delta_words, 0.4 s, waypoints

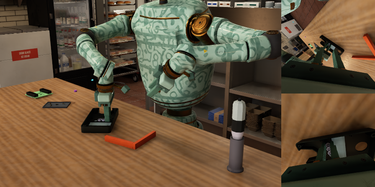R -142 488 1321, 1 99 12, -8 12 -99, 15. L 34 350 1231, -53 68 51, -16 51 -84, 30. Base. Camera 1266, -1 28 96, 100 2 0

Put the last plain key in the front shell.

R left 1 down 2 away 2 tipnear 7 close 15 L right 0 B500500500
